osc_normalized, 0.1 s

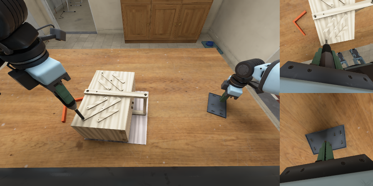R 543 -451 53, -4 -1 -100, -90 44 3, 2. L 376 212 310, 0 -1 -100, -50 -86 1, 29. Base. Camera 177 -1 570, 62 0 -78, -1 -100 0

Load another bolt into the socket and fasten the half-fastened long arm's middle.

[-0.016, 0.060, 0.022, -0.025, 0.058, -0.077, 0.99, 0.000, 0.000, 0.000, 0.000, 0.000, 0.000, 1.00, 0.000, 0.000, 0.000]
